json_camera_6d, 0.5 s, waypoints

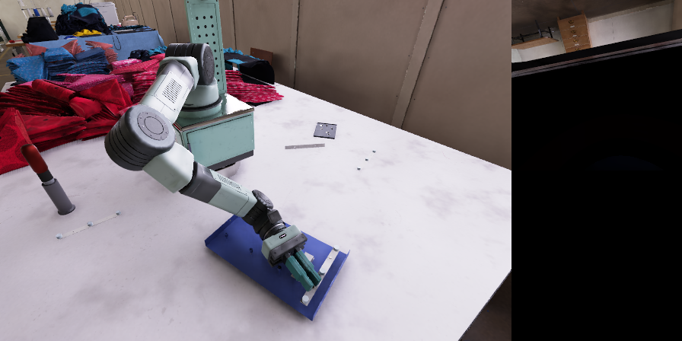R 118 235 537, 53 61 -58, 84 -33 42, 11. Camera 553, -3 -82 -58
{"arm": {"position": [0.118, 0.235, 0.537], "rotation": [-0.066, 0.718, 0.693, 0.844, -0.331, 0.423], "gripper": 0.011}}

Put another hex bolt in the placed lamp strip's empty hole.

{"arm": {"position": [0.118, 0.229, 0.532], "rotation": [-0.073, 0.709, 0.701, 0.840, -0.335, 0.426], "gripper": 0.011}}
